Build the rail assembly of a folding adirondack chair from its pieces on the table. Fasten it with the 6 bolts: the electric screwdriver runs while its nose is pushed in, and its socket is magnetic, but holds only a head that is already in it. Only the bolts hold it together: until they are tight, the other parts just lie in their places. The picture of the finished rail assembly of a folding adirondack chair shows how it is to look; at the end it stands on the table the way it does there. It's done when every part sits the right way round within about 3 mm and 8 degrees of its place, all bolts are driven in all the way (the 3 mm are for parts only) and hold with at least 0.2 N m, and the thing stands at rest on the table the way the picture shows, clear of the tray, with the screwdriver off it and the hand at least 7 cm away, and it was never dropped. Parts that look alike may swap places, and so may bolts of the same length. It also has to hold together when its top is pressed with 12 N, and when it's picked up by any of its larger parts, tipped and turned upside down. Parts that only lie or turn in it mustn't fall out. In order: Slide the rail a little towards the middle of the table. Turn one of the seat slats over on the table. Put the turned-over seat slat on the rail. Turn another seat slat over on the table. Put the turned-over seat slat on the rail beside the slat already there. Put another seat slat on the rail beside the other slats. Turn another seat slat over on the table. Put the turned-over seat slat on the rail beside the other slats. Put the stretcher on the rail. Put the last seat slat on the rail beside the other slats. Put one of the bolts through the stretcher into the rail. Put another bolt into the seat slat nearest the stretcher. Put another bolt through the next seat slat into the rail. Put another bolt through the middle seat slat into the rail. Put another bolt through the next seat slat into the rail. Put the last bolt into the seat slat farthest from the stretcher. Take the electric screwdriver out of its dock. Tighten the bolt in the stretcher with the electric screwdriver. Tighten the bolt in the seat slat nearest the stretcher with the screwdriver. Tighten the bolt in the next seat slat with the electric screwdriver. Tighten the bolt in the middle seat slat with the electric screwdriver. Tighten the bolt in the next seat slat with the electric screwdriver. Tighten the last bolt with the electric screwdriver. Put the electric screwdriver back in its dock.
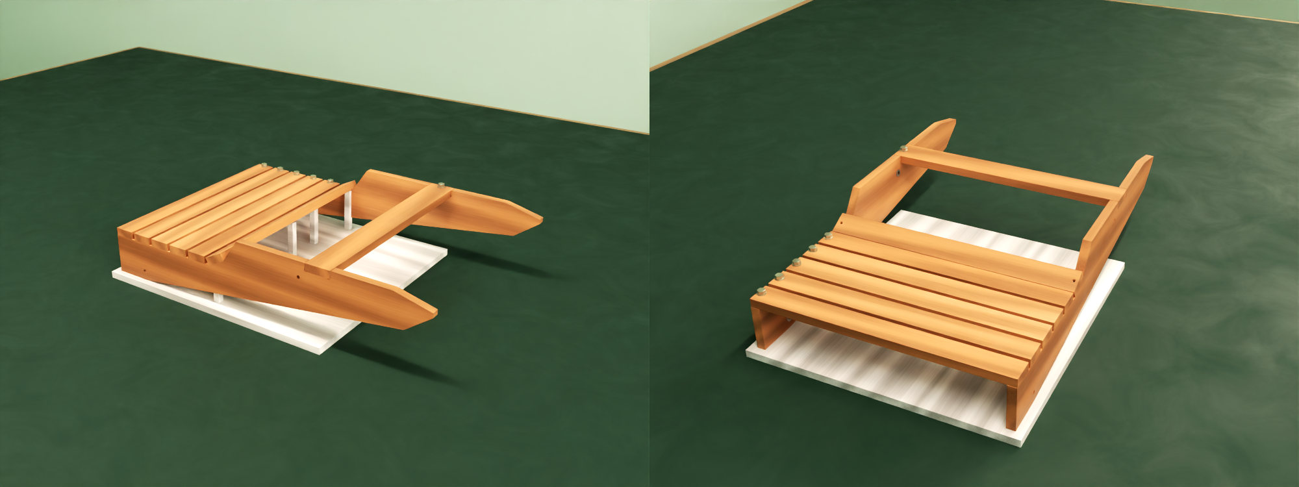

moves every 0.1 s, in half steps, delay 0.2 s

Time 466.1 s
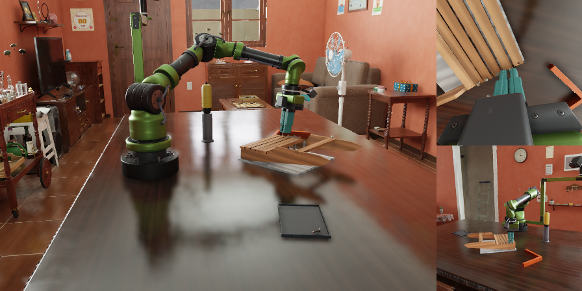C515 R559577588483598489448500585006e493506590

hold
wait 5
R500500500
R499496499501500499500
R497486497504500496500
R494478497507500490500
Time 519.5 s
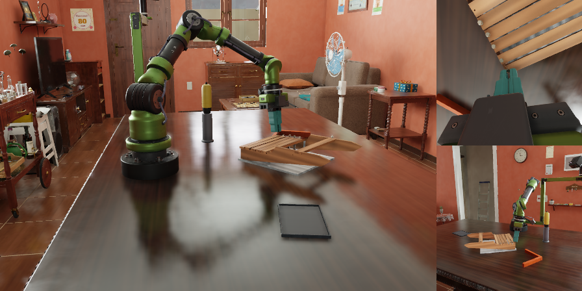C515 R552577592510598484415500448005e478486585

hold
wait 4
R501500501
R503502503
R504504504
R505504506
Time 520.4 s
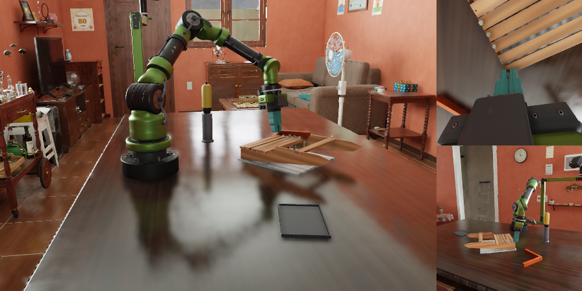C515 R552577592510598483415500448005e478487585

R504504504
R501506501
R500506500
hold
R499504499
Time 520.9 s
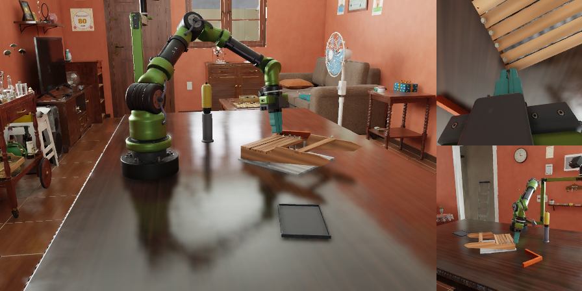C515 R553578593510598483415500448005e479488585

R500506497
R502506496
hold
R500504497
hold
hold
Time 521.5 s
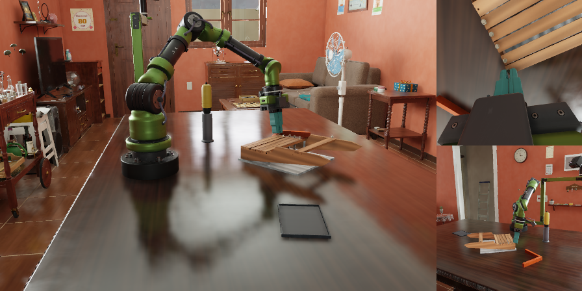C515 R553579592510598483415500448005e479488585

R500502500497500500514
R500502500497500500505
R500502500500500500500
hold
hold
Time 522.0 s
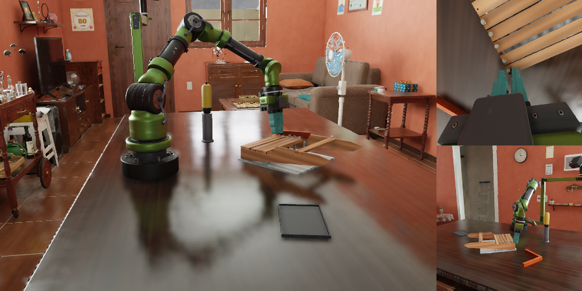C515 R553579592510598482415499448009e479488586

hold
R500498500
R500494500
R500488500
R500480500
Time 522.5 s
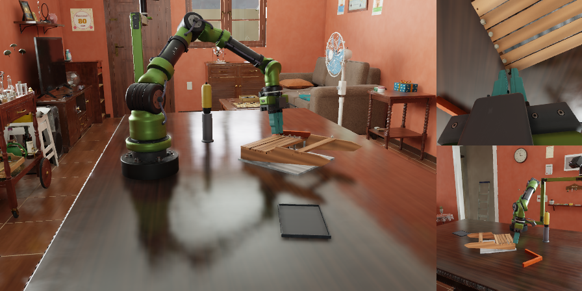C515 R553578592510598482415499448009e479488585

R500474500
R500474500
R501480499
hold
hold
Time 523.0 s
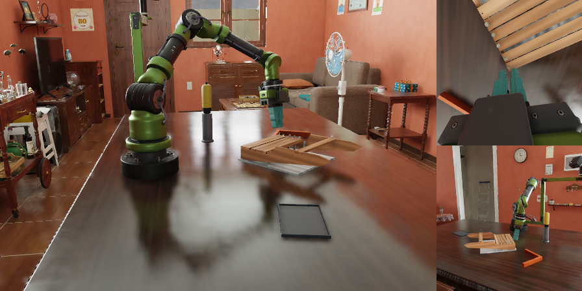C515 R553573592510598483415499448009e478485584

R500500500
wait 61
R500498500500500500540
R500492500500500500540
R500482500500500500540
R499468499500500500540
R493456495500500500540
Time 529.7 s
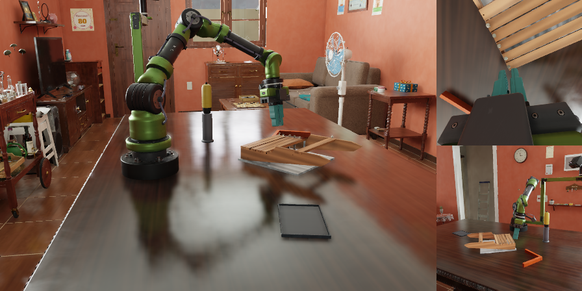C515 R553571592510598482415499448009e478485583

R477454486500500500540e480462464
R459458476500500500535e473446444
R439464464e463438428
R425470457e458440416
R425478460e461450416
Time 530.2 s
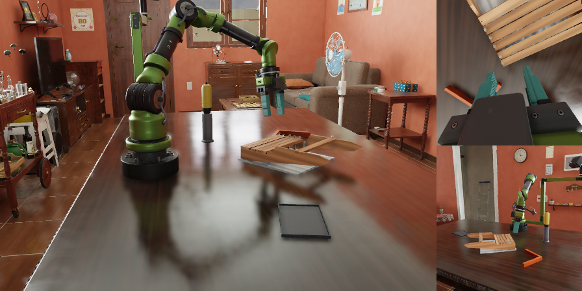C515 R546560588510598483415500448051e471473571

R435484465
R453490473
R471494483
R488498492
hold
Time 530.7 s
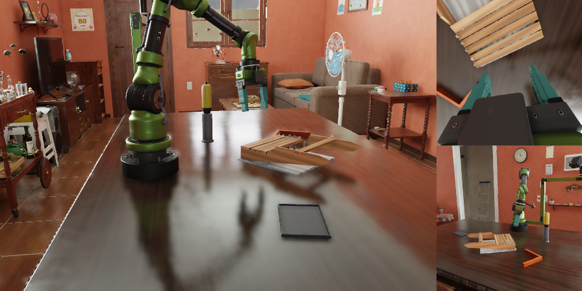C515 R530555579511598483415500448070e462464555

R500500500
hold
R500500500
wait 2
R501500501503502500500
R501500507504502499500
R502500514509504498500
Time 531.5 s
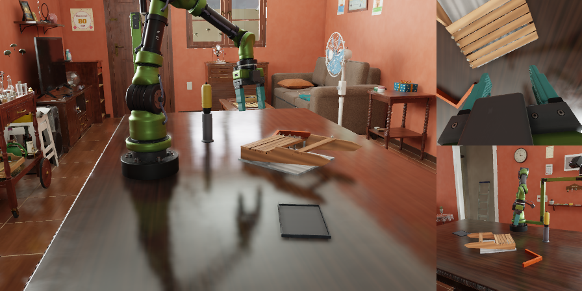C515 R529555579510598483414500448070e462464555

R503500524513506496500
R507500534519508494500
R510498543524510491500
R514492550529514490500
R515486557533518489500
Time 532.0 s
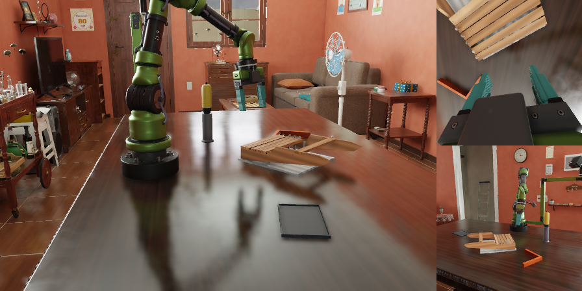C515 R531555586514599497412511455070e462463554

R519480562539520489500
R523472566543522488500
R527462568544524486500e497494476
R528450566549528485500
R533438562552532485500
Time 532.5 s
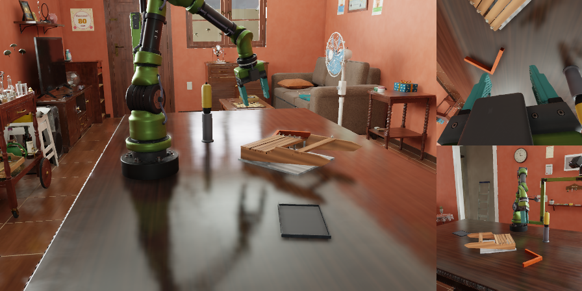C515 R536549603528592528408533481070e461462550

R536428557553534484500
R541418547556538484500
R542408534557542485500
R545400519560546485500
R545394505561548487500
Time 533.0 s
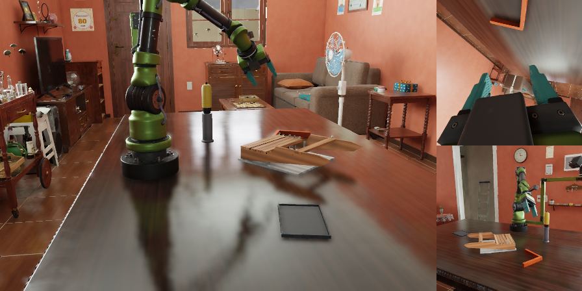C515 R547528617554564554416543533070e458461543

R550394486564554490500
R554396467571560494500
R556404446576566500500
R563418423583572508500
R565442402591582514500
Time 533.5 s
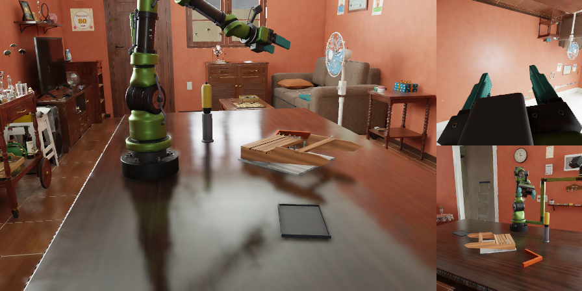C515 R561501612586526544453507588070e455460539

R563474391597586520500e522504518
R550510392598586524500
R544536386605592528500
R521558410594584528500
R503568435584578526500
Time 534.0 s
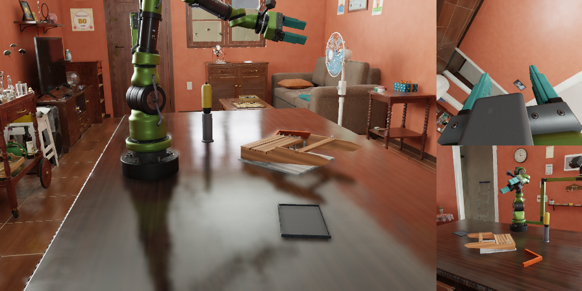C515 R575496584595529490528428564070e460461543

R491576451578576526500
R479580468572574528500
R468578486567572528500
R462574503561568528500
R458566520555564528500
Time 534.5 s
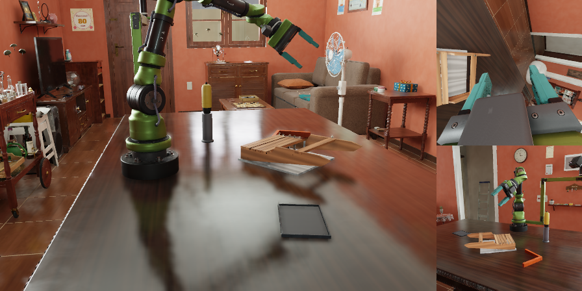C515 R572516572565568465561427470070e470465550

R456556529551558529500
R457546536546552529500
R460536539540548529500
R463528542536542527500
R469520540530536524500
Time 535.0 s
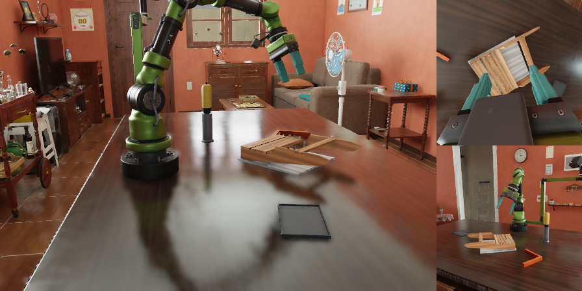C515 R560531580526594478542468415070e478468553

R472512537525532521500
R476508533520526519500
R483504526515518516500
R488504519512514513500
R491500514508508509500
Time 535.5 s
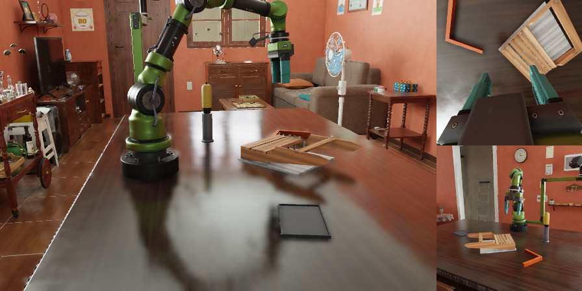C515 R553534589504600495520495402070e483471554

R495500507503504503500
hold
hold
hold
hold
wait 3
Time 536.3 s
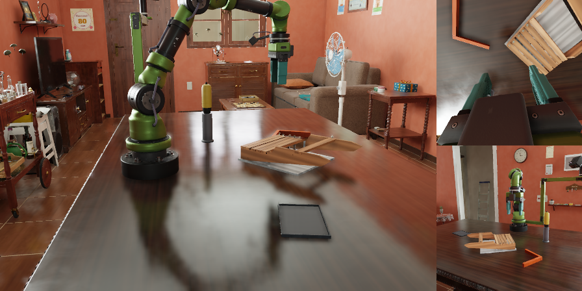C515 R552534591500600499516499401070e484471554

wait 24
R500494500
R500484500
R493472507501496499500
R481464515501490499500
R466464528503484500500
R452470542504476499500
R439478548503470497500
